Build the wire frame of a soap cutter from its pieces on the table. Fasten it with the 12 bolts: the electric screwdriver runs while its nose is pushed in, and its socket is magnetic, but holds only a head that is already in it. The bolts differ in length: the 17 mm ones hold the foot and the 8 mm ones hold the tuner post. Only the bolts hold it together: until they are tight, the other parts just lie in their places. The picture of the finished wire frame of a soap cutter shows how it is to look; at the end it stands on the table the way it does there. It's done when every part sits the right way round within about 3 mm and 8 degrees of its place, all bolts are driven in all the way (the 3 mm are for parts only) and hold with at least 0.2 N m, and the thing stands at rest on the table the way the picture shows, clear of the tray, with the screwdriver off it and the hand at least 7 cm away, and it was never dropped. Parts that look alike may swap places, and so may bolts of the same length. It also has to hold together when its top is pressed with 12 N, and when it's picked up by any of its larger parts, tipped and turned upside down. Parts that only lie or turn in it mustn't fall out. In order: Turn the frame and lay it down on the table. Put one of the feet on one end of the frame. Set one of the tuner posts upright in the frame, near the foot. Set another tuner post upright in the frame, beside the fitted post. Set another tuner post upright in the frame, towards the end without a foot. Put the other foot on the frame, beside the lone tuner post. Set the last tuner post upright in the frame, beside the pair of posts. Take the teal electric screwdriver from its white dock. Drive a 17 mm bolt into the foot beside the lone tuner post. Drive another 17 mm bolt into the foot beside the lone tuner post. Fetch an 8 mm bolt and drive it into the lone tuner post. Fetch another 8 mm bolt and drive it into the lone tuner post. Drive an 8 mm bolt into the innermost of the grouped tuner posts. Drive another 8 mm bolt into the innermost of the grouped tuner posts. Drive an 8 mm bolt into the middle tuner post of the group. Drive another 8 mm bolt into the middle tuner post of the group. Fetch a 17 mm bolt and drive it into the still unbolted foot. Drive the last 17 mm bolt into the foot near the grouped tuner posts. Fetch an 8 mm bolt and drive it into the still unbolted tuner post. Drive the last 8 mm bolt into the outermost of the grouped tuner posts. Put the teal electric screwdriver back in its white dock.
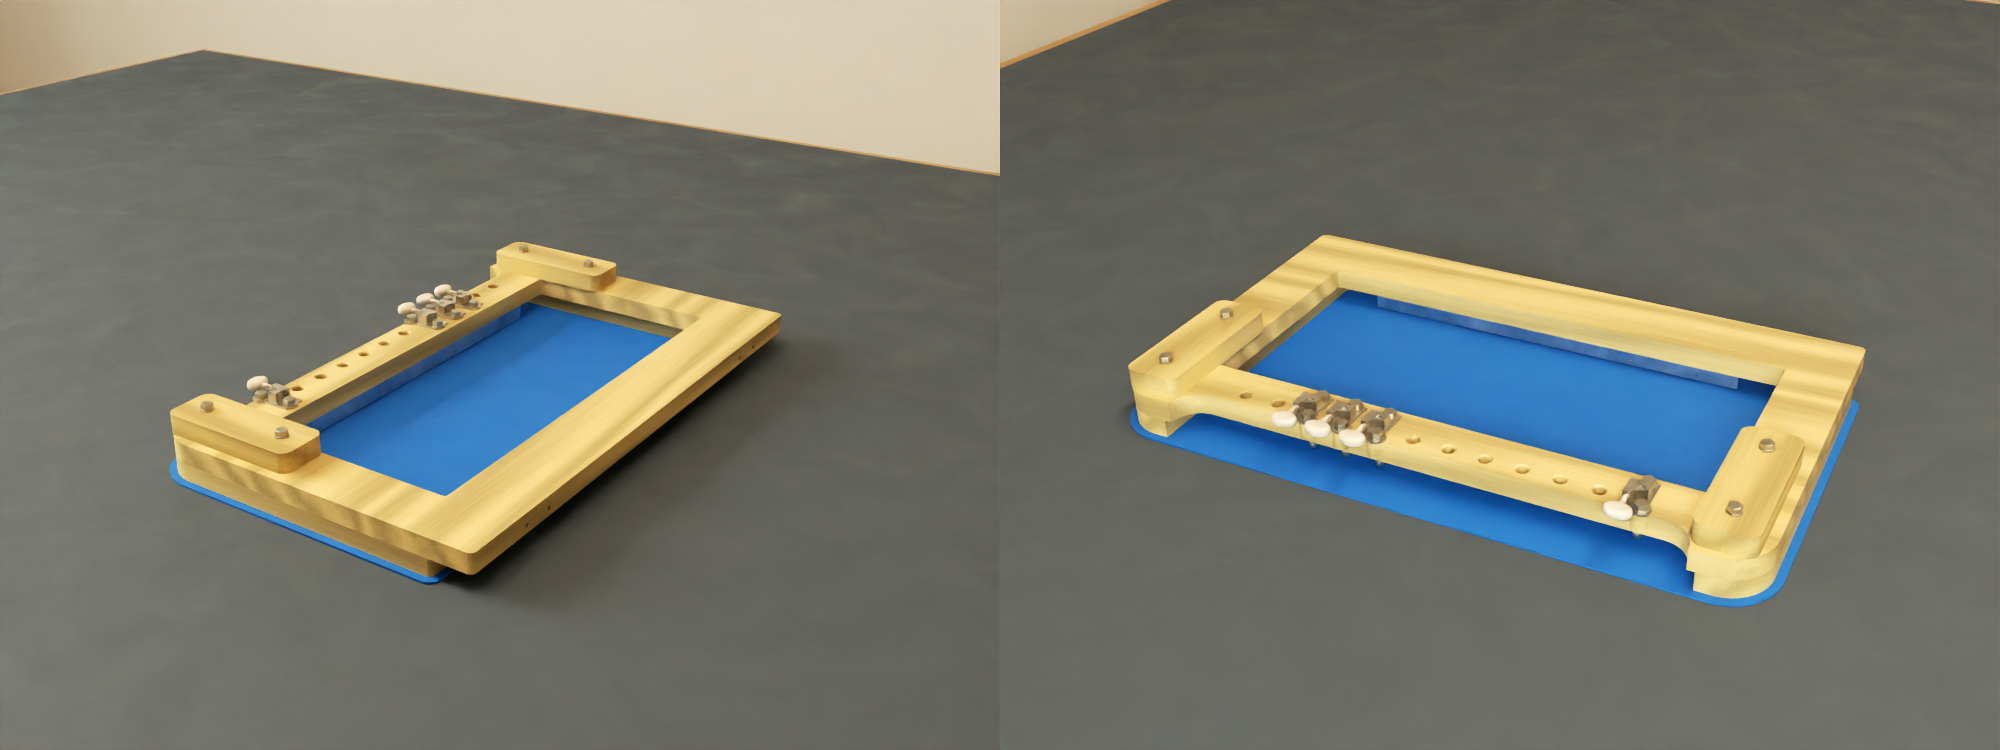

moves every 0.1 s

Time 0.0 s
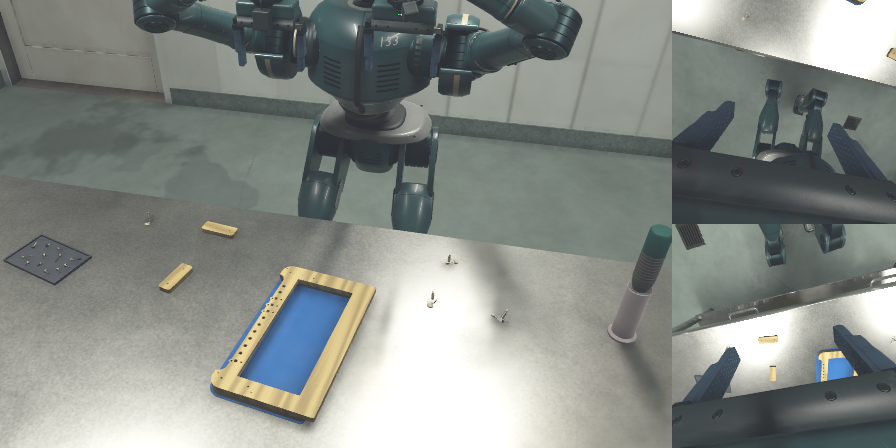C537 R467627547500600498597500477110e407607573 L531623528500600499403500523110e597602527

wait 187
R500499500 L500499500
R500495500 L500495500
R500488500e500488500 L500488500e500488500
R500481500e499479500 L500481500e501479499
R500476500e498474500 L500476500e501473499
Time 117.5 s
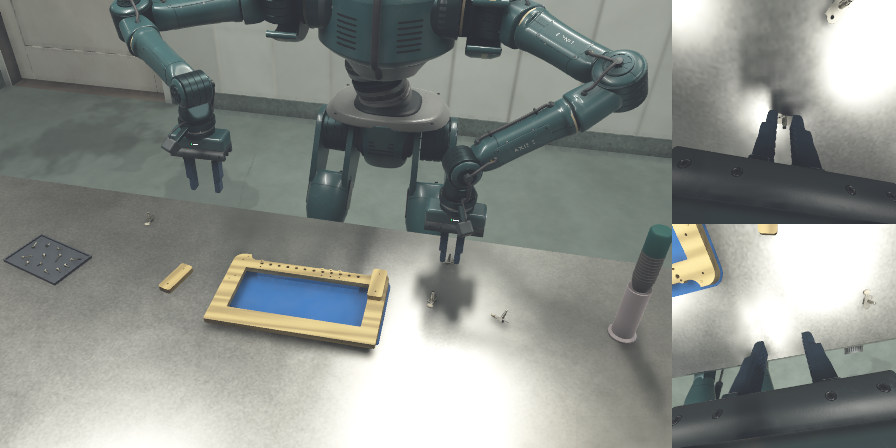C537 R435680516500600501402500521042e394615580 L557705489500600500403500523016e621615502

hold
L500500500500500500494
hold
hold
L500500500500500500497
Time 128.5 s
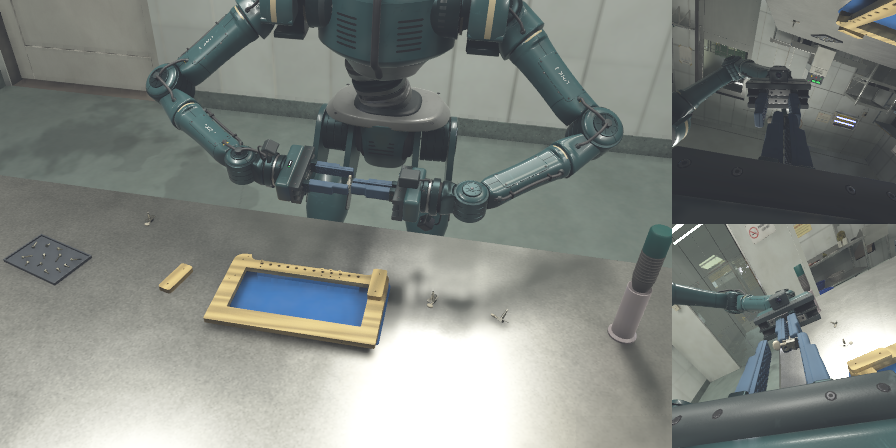C537 R507663500597502474475526407033e409650572 L508666497403501523477505403004e625651520

R501500500500500500493
hold
hold
R501500501500500500493
hold
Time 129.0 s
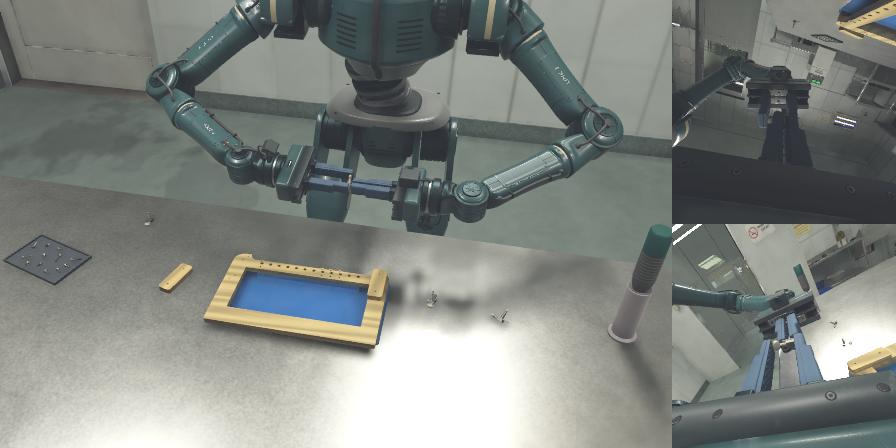C537 R507663500597502474474526407024e409650572 L508666498403501524476505403005e625651520

hold
R501500500
R502500500500500500493
R502500500500500500504
hold
R501500500
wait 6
Re522534518
hold
hold
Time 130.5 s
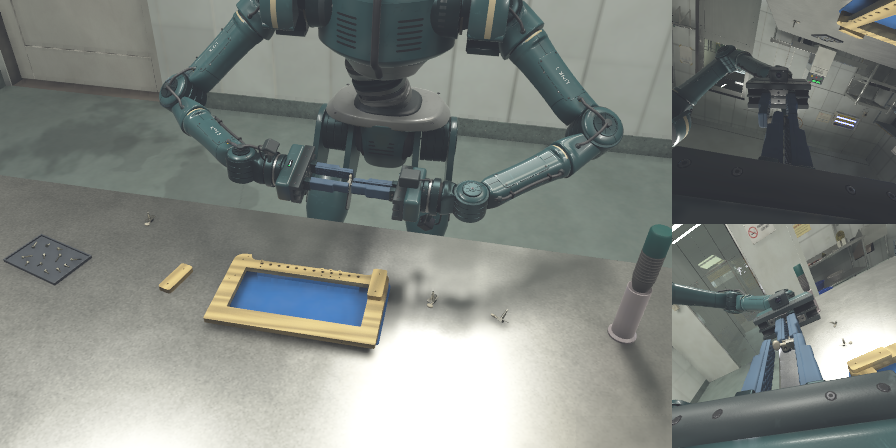C537 R507663500596502474474525407024e413658577 L508666498403501524477505403005e625651520

hold
hold
hold
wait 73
L499500501500501500514
L499500501500501500512
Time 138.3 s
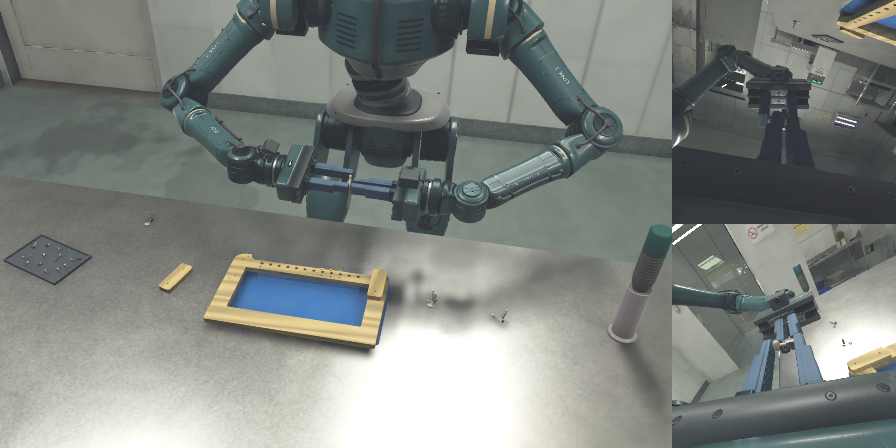C537 R507663500596502474474526407024e414658577 L507666498403501524476505403011e625651520

R501500500
hold
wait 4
R498500501 L503500499
R492500502 L510499497e505504508
R488501503500500502500 L519500494499500500500
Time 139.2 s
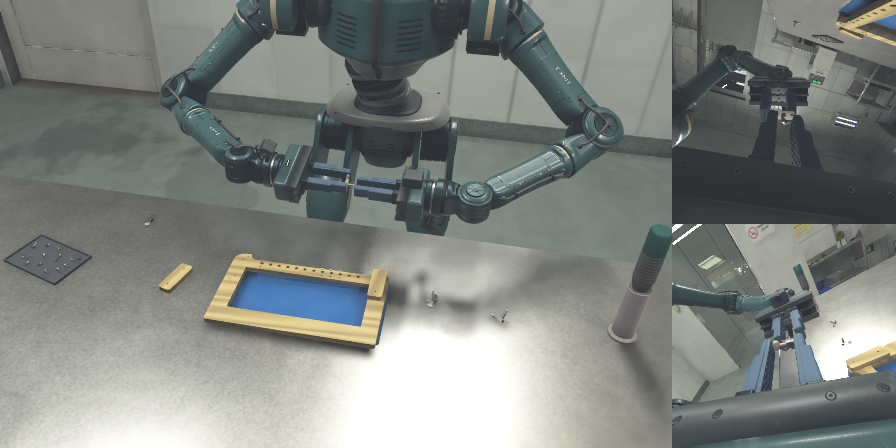C537 R506663500597502474474526407024e413658578 L509665497403501524476505403016e626651521

R487503501501500506500 L528501490497500498500e514499513
R491505497501499511500 L529503485492500494500e513496511
R497509493502499515500 L520506485486501489500
R500510491502500517500 L511507484483502486500
R501510490502500518500 L508507484482503485500
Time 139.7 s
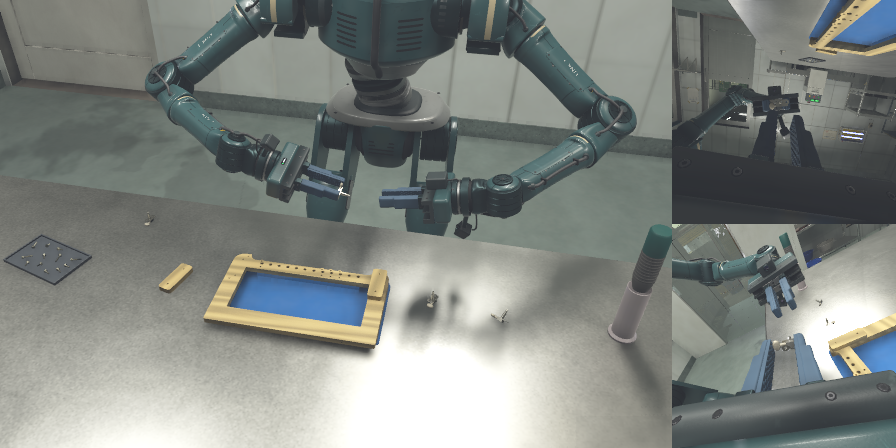C537 R503667497593526475469521407024e408649573 L521668489406523524473489404016e631646523

R502510490502499518500 L509508484481504485500
R502510491502498518500 L510508484481505485500
R501510491502499518500 L511508484483506485500
R501509491502499518500 L511507484483507485500
R501509491502498518500 L511507484483508485500
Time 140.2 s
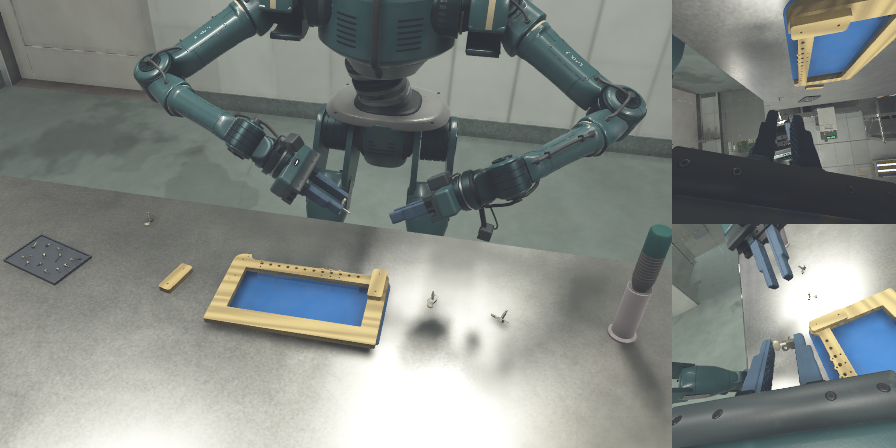C537 R504672492580556479466513407024e408638560 L527672481419556520457468416016e631637516

R501509491502498518500 L511508485484508485500
R500508491503498518500 L511507484485509484500
R500508491503498519500 L511506483485510484500
R500509491503498518500 L511506484486511484500
R499509491503498518500 L512506484487512484500
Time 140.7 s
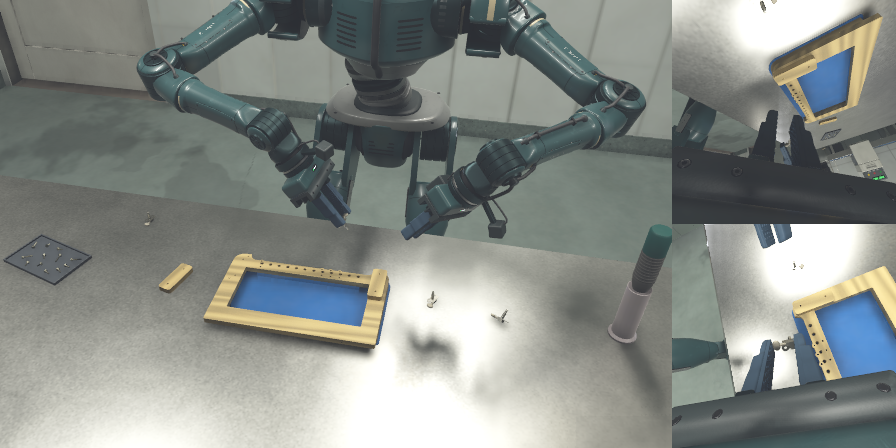C537 R505677488560579484466506406024e414630545 L533676473441579515435463434016e626631509

R499508492503497518500 L512506484487512484500
R500507491503497518500 L512505484488513483500
R500507491503497517500 L512505484489513483500
R499507491503497517500e524484476 L513505483490514483500
R499507492504497518500 L513505483491514483500
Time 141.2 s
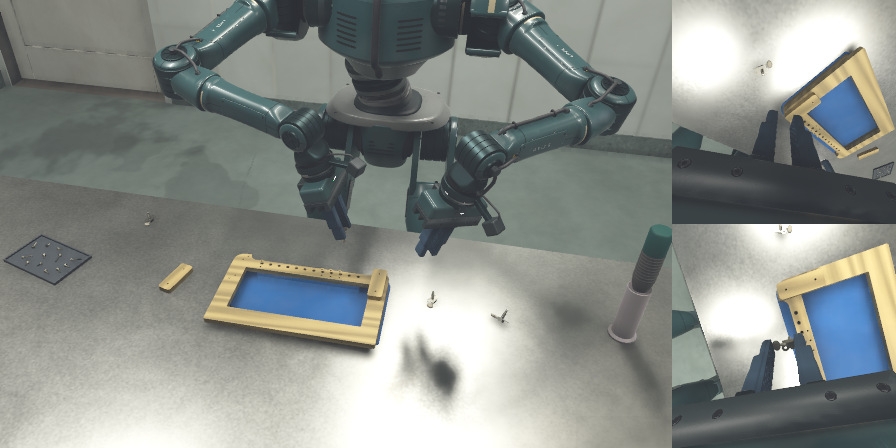C537 R504682483528596492471501404024e426623532 L540679463474596506410478463016e618626502

R499506492504497518500 L513504483492514483500
R499509492504497517500 L512507485494513483500
R499515492504497516500 L510513487495511486500
R499520493503498513500 L507517491496508490500
R499524496501499507500 L504518495498504495500
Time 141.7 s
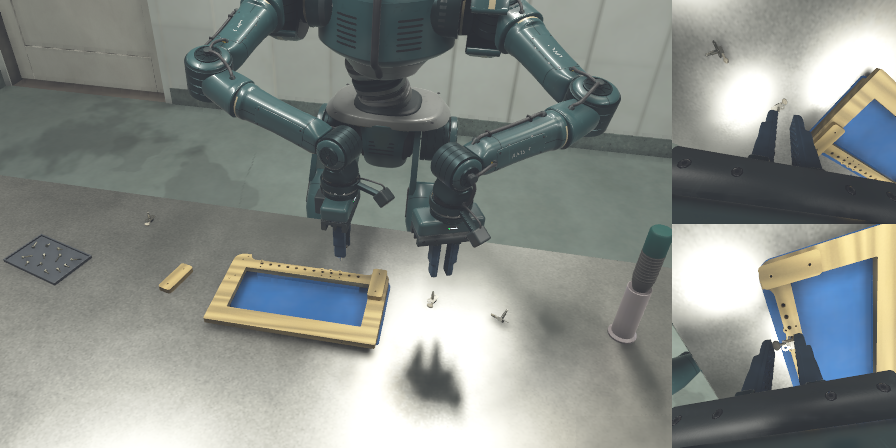C537 R504690479500600500475500403024e442620523 L546685456499600500401499483016e609624497

R500522499500499503500 L501514499
R500515500 L500507500
R501507500500500500500 L500501500500500500500
R500504500
R500503500
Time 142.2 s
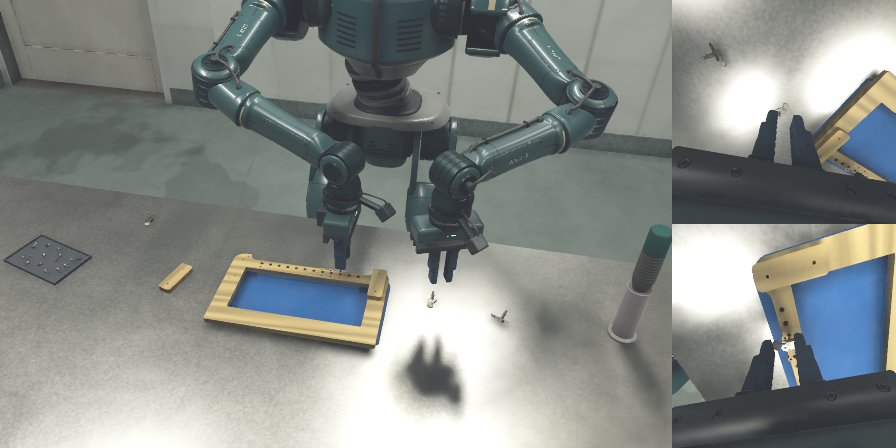C537 R504696478499600500476499403024e444623522 L546688456500600500401500484016e608626497

hold
L500500500
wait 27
R500501500
R500502500500499500500
R500503500
R500504500
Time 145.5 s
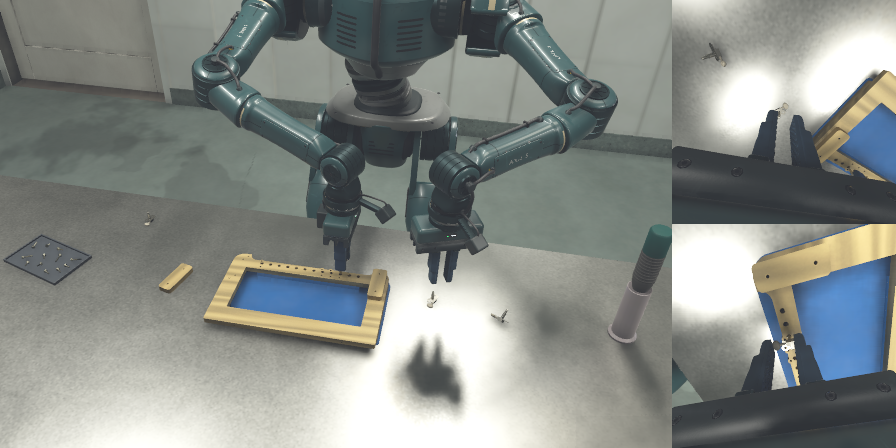C537 R504697478499600500477499403024e445624522 L546688456500600500401500484016e608626497

R500504500
R500503500
R500503500
R500504500
R500504500
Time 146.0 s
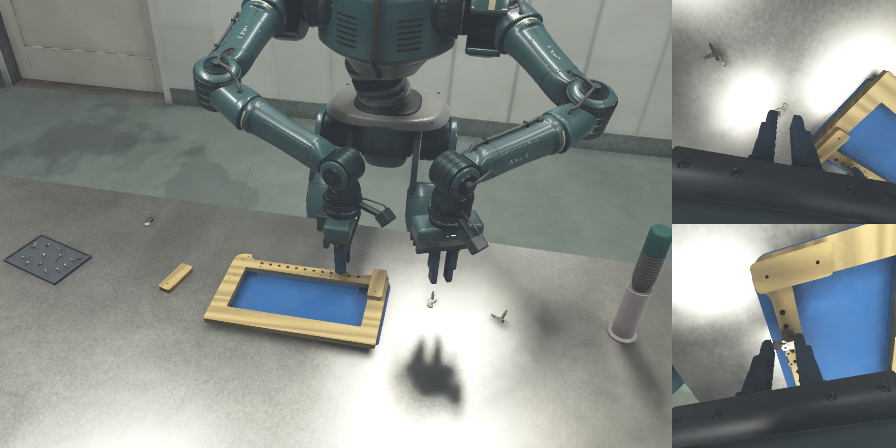C537 R504699479499600500477499403024e445625522 L546688456500600500401500484016e608626497

R500503500
R500503501
R499504501
R499505501
hold
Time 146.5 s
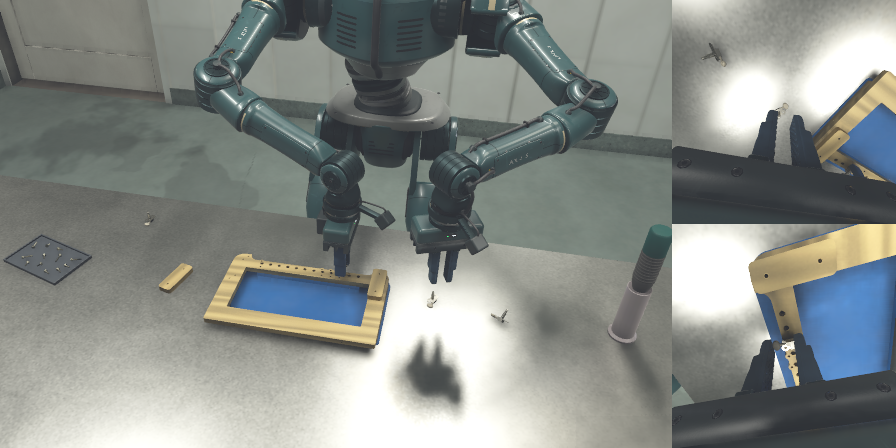C537 R504701479499600500477499403024e445626523 L546688456500600500401500484016e608626497

hold
R501501500
R501503500
R501503500
R501503500
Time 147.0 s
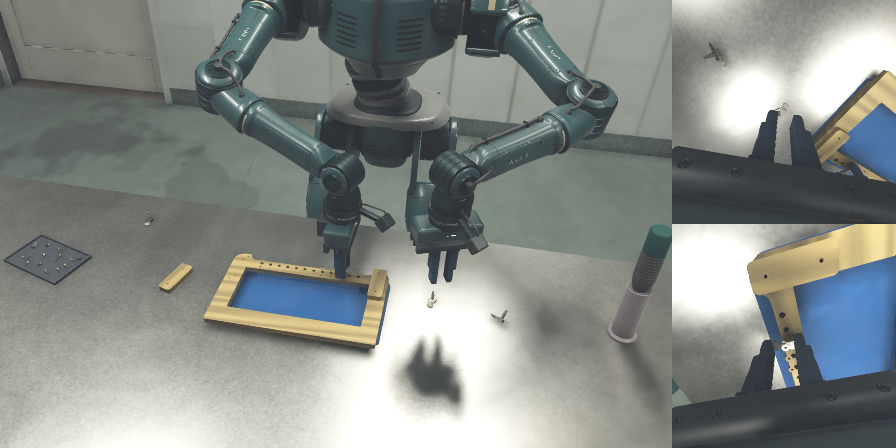C537 R504702479499600500477499403024e446626523 L546688456500600500401500484016e608626497

R500503500
R500504500
hold
R499503500
hold
R500503501
hold
R501503500
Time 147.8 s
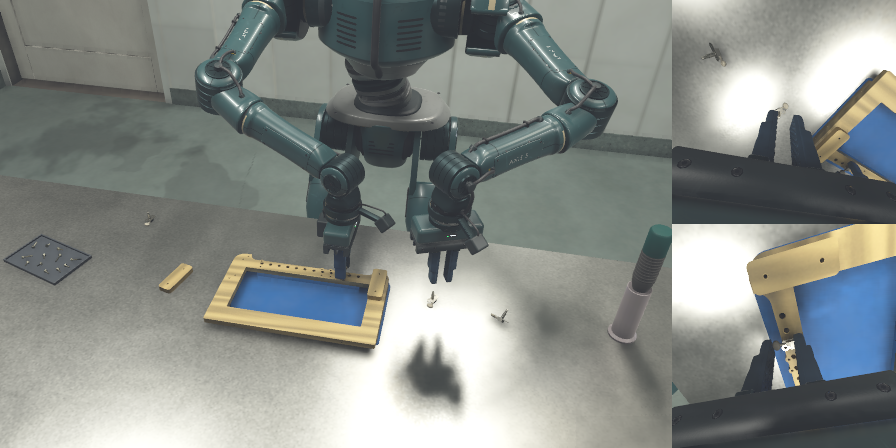C537 R504702479499600499477499403024e445627523 L546688456500600500401500484016e608626497

hold
R500504500
hold
R500503500
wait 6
Re501508502
hold
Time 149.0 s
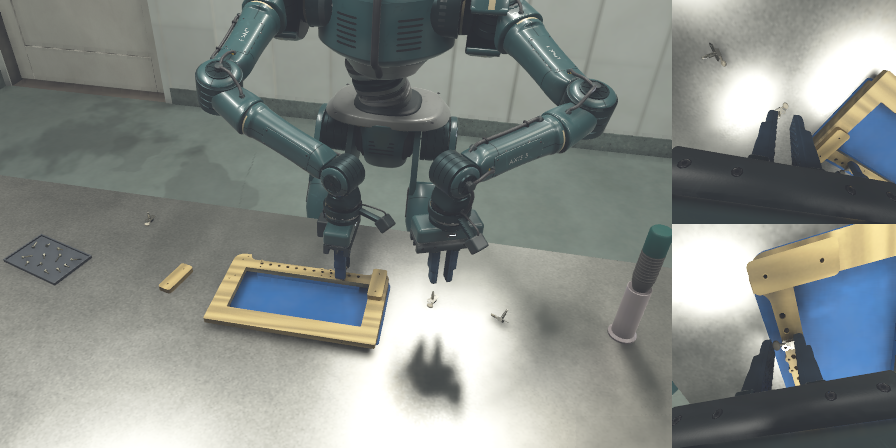C537 R504702479499600499477499403024e446628523 L546687456500600500401500484016e608626497

hold
R500503500501500500514
R500503500501500500509
hold
hold
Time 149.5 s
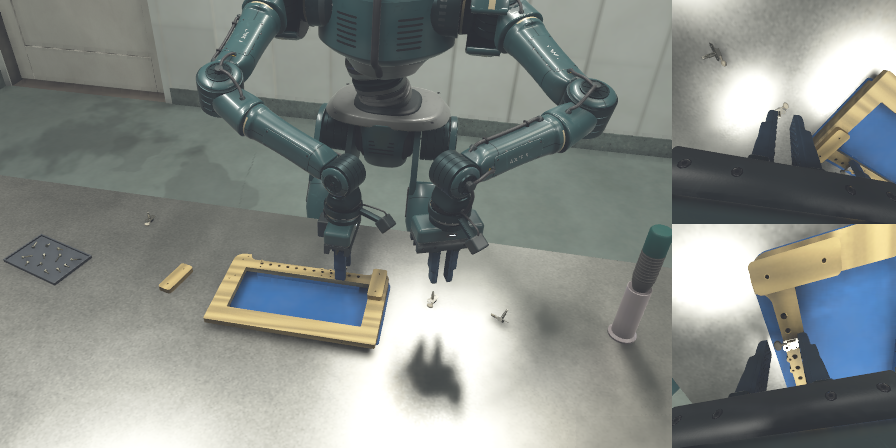C537 R504702479499600500477500403033e446628523 L546688456500600500401500484016e608626497

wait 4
R499501499
R499495499
R499487499
R500481500
R500482501
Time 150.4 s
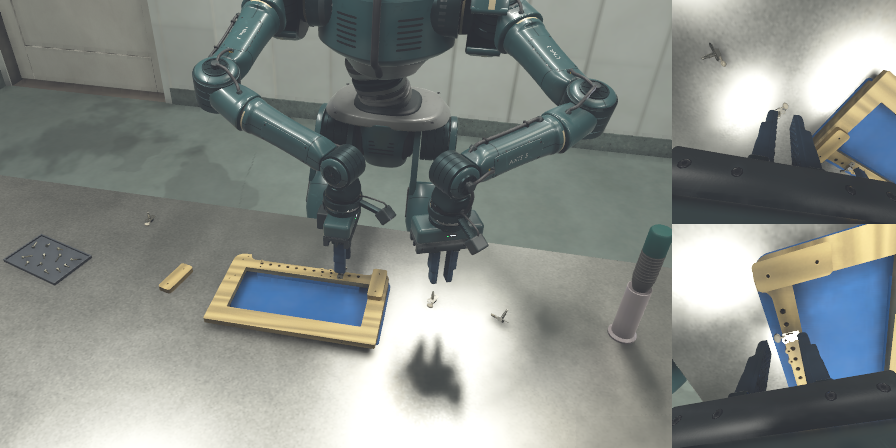C537 R504696479499600500477500403033e445626523 L546688456500600500401500484016e608626497

R500490500
hold
hold
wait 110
L500499500
L500493500
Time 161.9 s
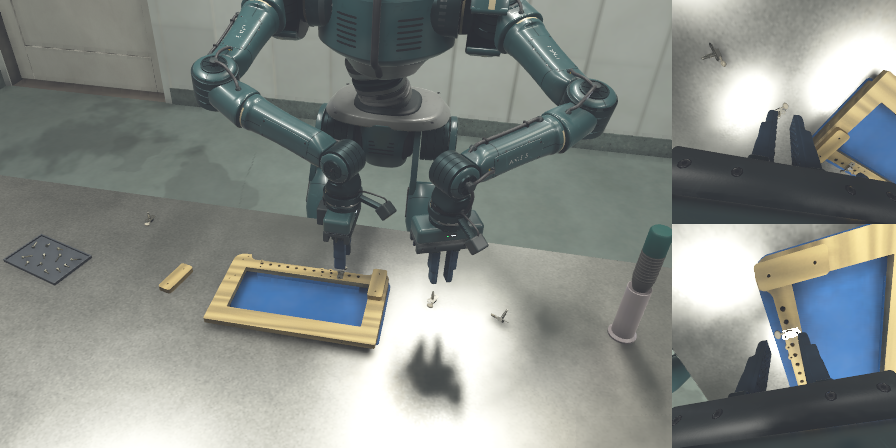C537 R504695479499600500477500403033e444625523 L546688456500600500401500484016e608626497

L500484500
L500471500e502485497
L500460501
L500452501
L500450500
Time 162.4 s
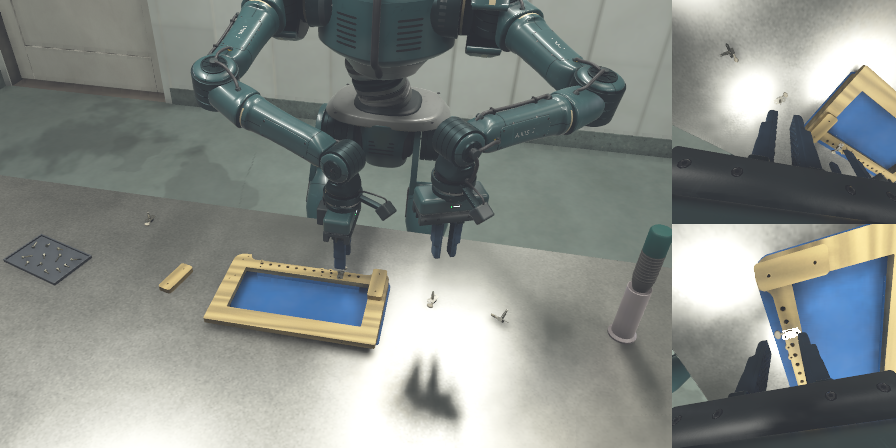C537 R504695479499600500477500403033e444625523 L546673456500600499401500484016e609618496

L499450500
L499450500e496476497
L500449500
L500450500
L500454500e495470499
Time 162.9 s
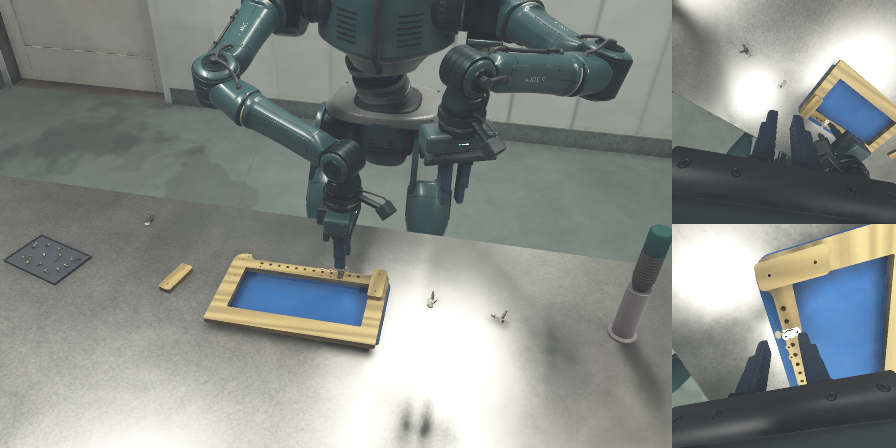C537 R504695479499600500477500403033e445624523 L546643456499600499401499484016e608606495

L500457499e496464502
L500466500e496470503
L500478500
L501490500
L500498500
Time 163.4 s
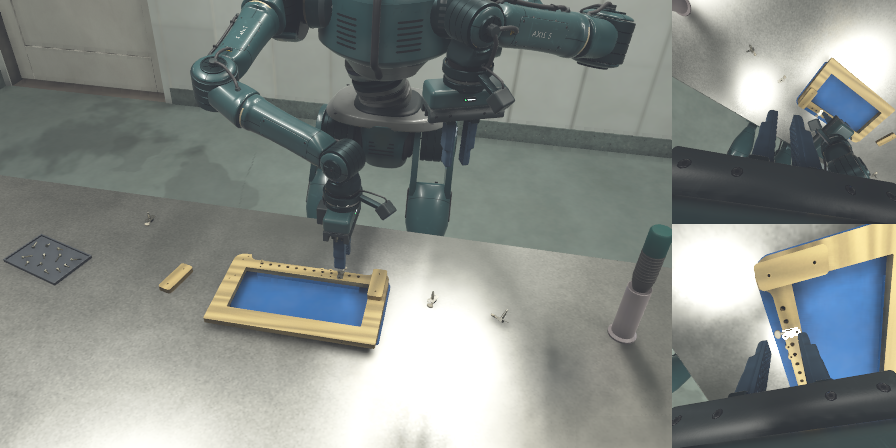C537 R504695479499600500477500403033e444625523 L546628456500600500401500484016e606594496

hold
hold
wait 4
L501500501500502500500
L504500504500506500500
L508500508501511501500
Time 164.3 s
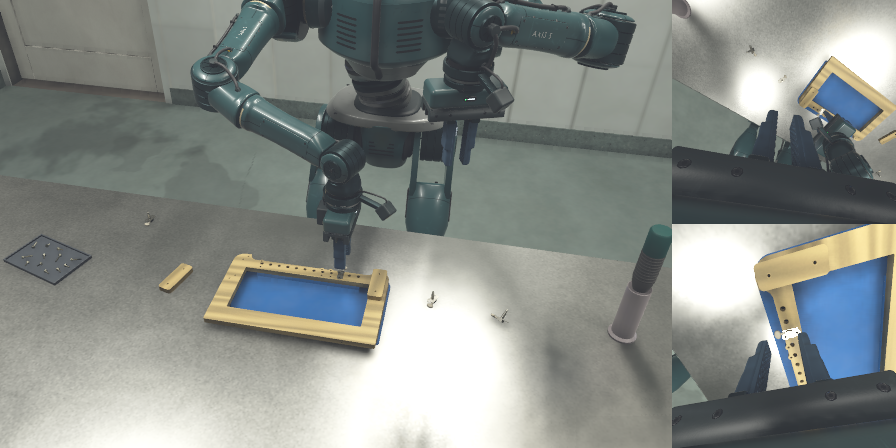C537 R504695479499600500477500403033e444625523 L546627456500600500401500486016e607594496

L513500512501518501500
L518500517501525502500
L521499521501530502500
L524499524501533502500
L527499527500536502500
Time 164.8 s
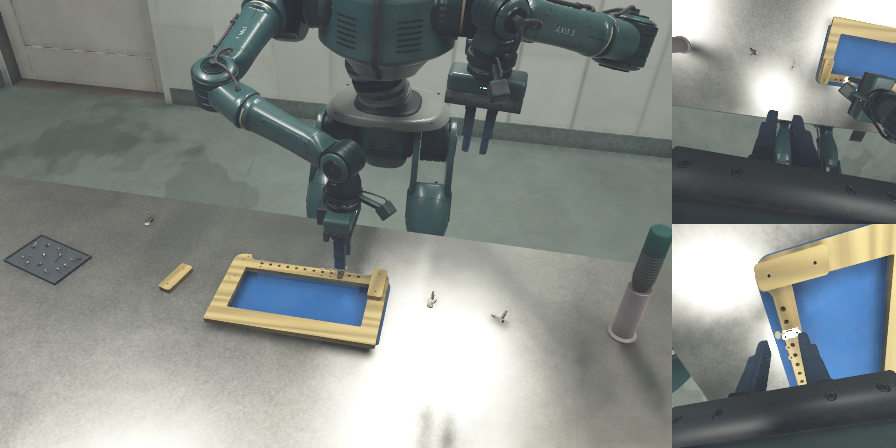C537 R504695479499600500477500403033e444625523 L556627466496600502406496535016e619597501

L529499529499537501500
L528500530499537500500
L526500529499535500500
L525501527499531499500e523509518
L522501523498527498500
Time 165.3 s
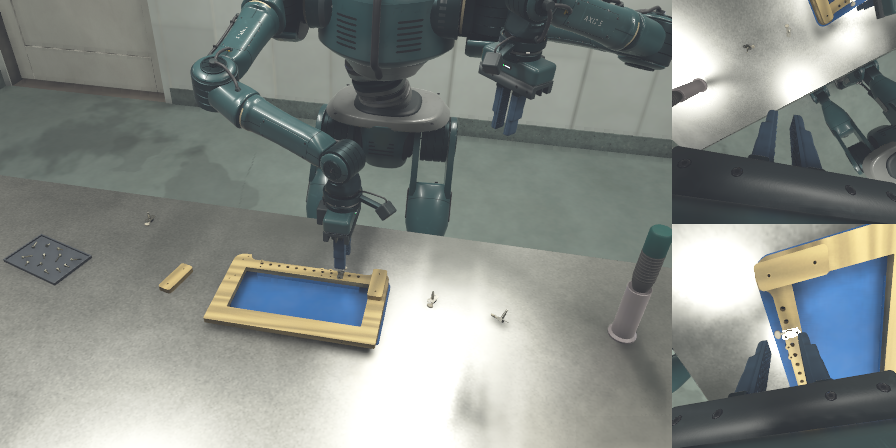C537 R504695479499600500477500403033e444625523 L570627482497600501448497585016e634601511

L517502519499522498500
L512501515500516498500
L507501508500509499500
L503501503500504500500
hold
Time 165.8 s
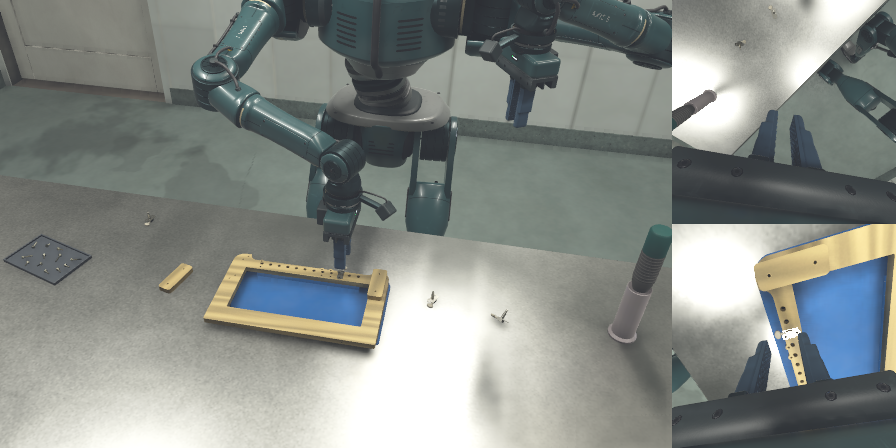C537 R504695479499600500477500403033e444625523 L576628489499600500471499596016e640603516

hold
hold
hold
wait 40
R495499503 L497504498
R489498507 L494509495e497498497
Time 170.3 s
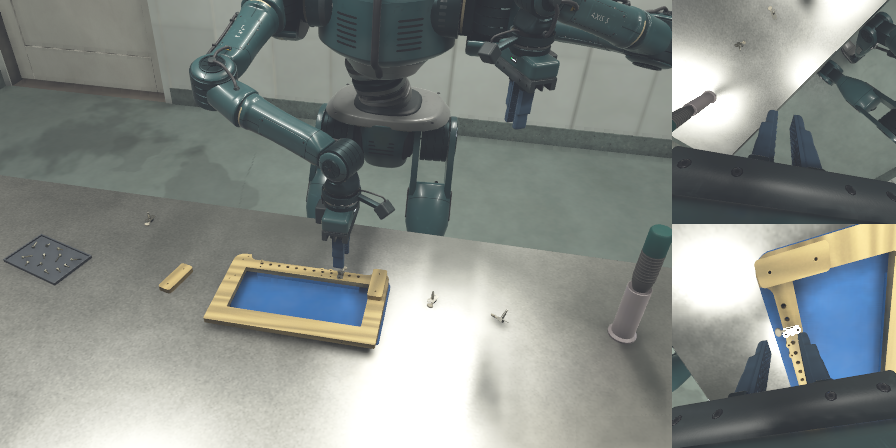C537 R502695480499600500477500403033e443625523 L575629488499600500471499596016e639603516

R478496512 L488518491
R467493518 L482526486
R460492522 L477532483
R458491524 L475534481e482509484
R458491525e460492528 L475536481
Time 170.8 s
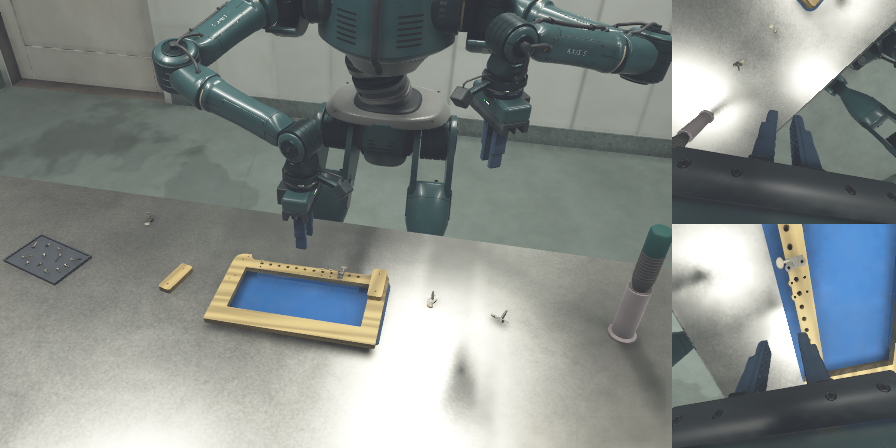C537 R483690490499600500477499403033e425620532 L564644479499600501471499596016e633606509

R458492525 L475536482e480511484
R458492525 L475537481
R458489524 L474534480499500500500
R458490525e470487537 L474535481
R458492525 L475535481
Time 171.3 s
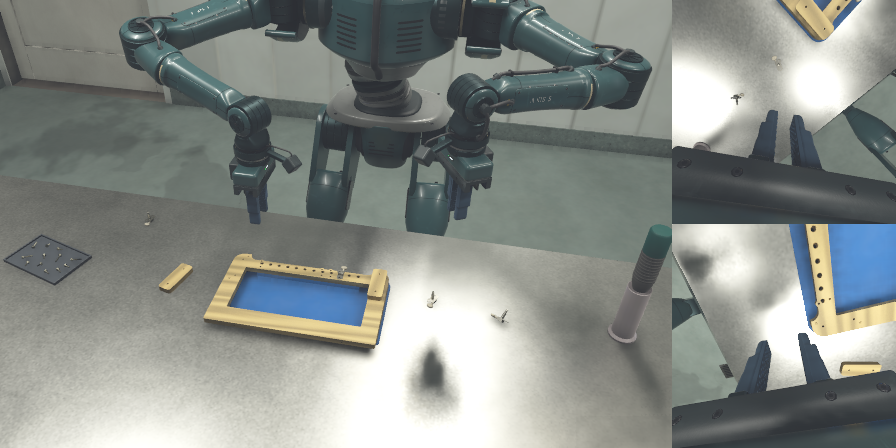C537 R463686502499600500477499403033e406617550 L552662470499600501471499596016e620613501

R458492525 L476536481
R458491525 L475537480
R460491524 L479537484
R462491522 L484537489
R470493517 L491530494
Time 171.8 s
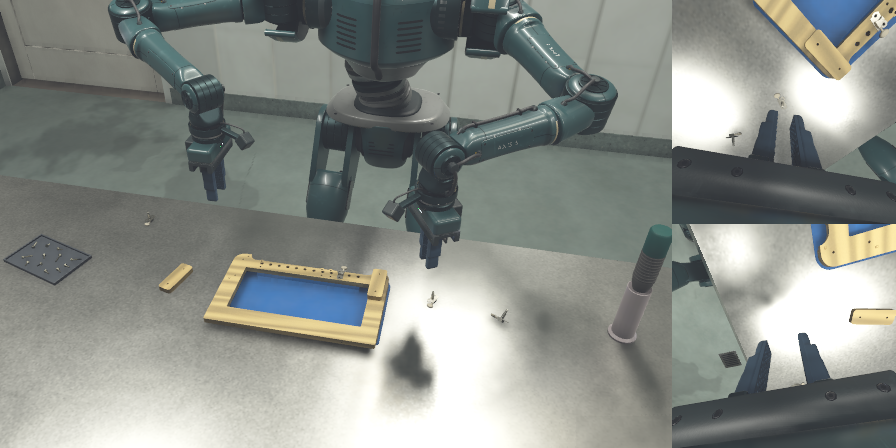C537 R439681516499600500477500403033e395613574 L540684461500600501471499596016e607623496

R480496511 L497521497
R490498506 L500511499
R497499502
L500500500
hold
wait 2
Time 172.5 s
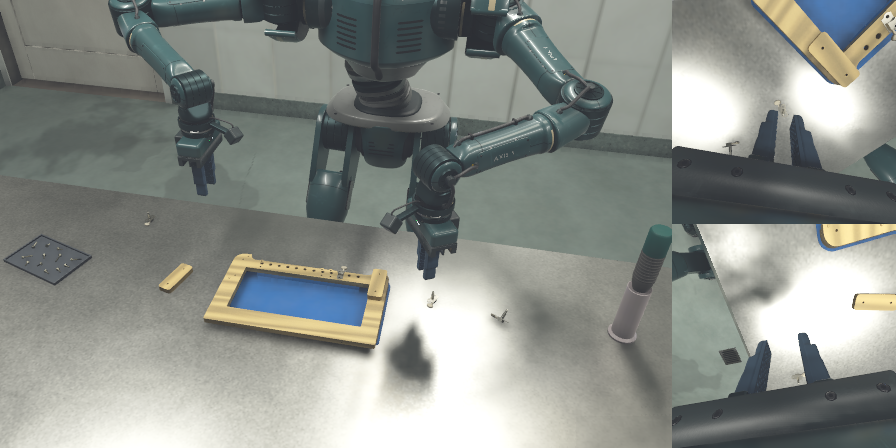C537 R435680518498600500477500403033e394612580 L540688460499600500471499596016e606625496

hold
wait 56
L502504501
L505510502
L509519504
L512527505
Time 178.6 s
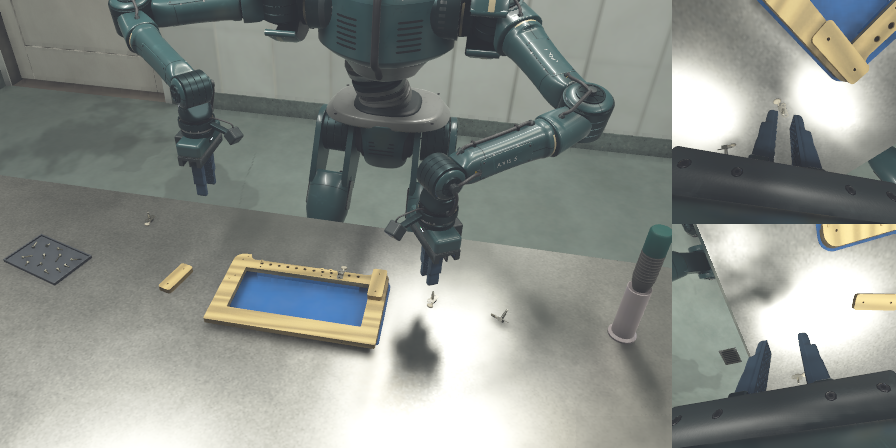C537 R435680518499600500477500403033e394612580 L542694462499600500471499596016e607627497

L509525504
L505518503
L502510501
hold
hold
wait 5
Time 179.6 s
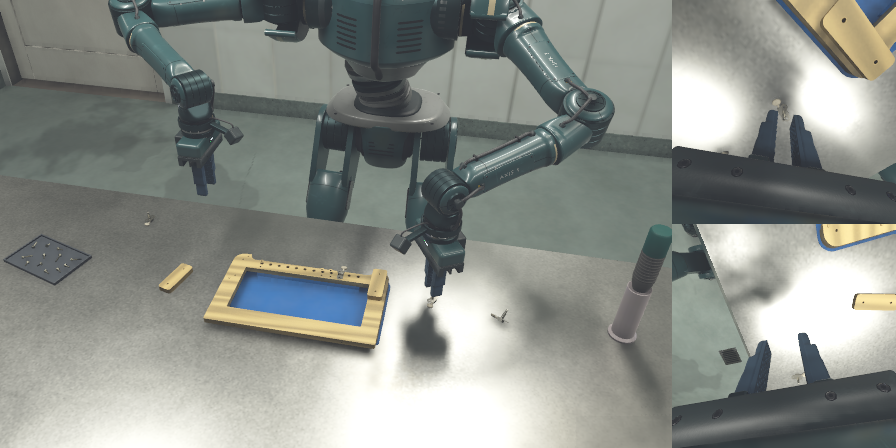C537 R435680518498600500477500403033e394612580 L544700463499600500471499596016e609631499

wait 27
L500501500
L500504500
L500507500
L500509500
L500510500
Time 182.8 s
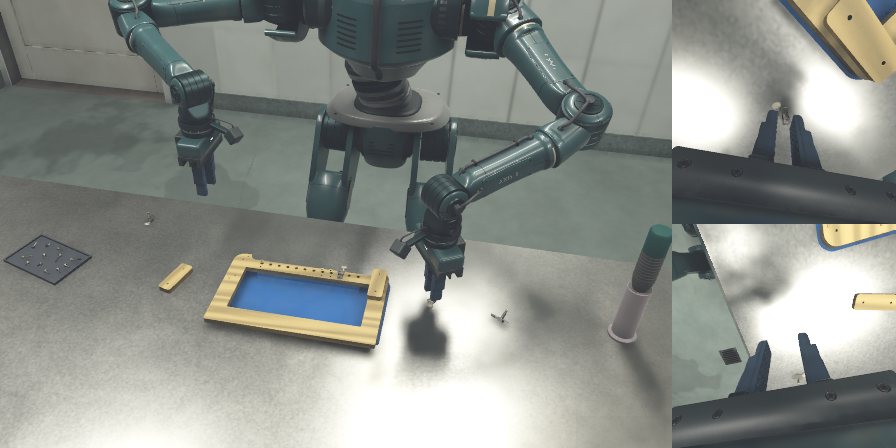C537 R435680518498600500477500403033e394612580 L544704463499600500471499596016e608632499

L500508500
L500505500
hold
hold
L500500500500500500494
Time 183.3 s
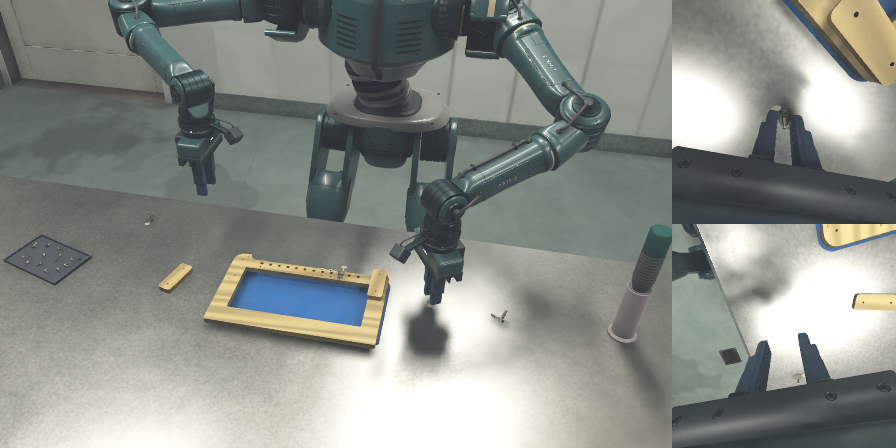C537 R435680518498600500477500403033e394612580 L545705463499600500471499596016e608633499

hold
L500500500500500500496
hold
L500500500500500500497
hold
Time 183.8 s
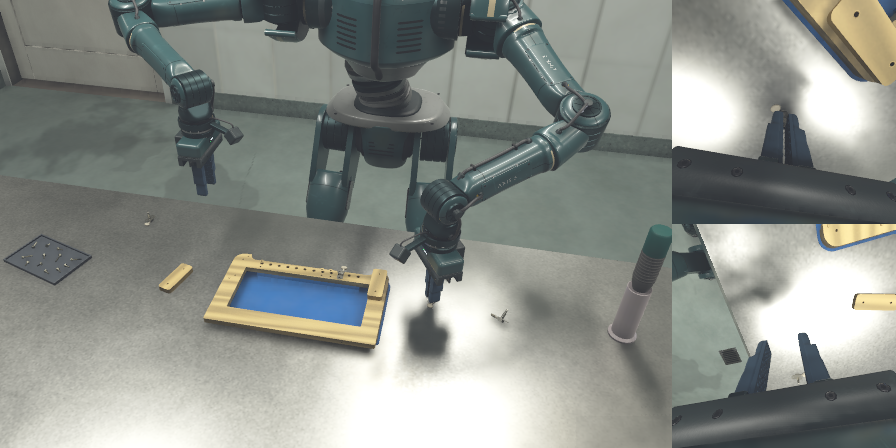C537 R435680518498600500477500403033e394612580 L545705463499600500471499596005e608633499

hold
L500500500500500500504
hold
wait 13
R501500499 L500497500
R503499499499502498500 L500491500
